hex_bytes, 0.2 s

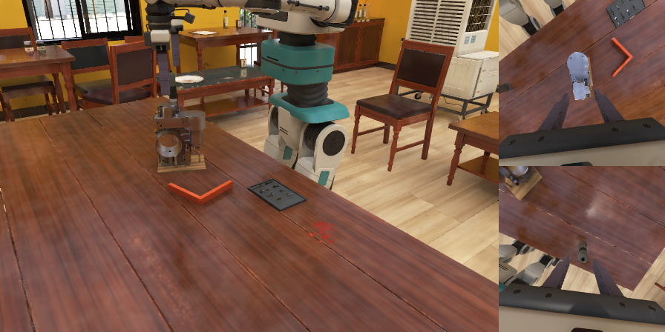R -308 299 1524, 0 100 0, -79 0 61, 57. L -247 295 1122, 0 100 0, 18 0 -98, 62. Base. Camera 553, 0 44 90, 100 -1 0

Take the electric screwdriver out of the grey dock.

7CE84485080E7FD7788E8800800800800800800835800800800
